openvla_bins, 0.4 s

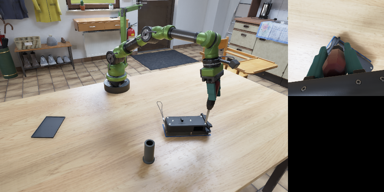R 287 -3 738, 19 92 33, -66 37 -65, 34. Camera 584, 3 -86 -52

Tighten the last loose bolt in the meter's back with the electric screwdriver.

128 130 130 128 128 128 1
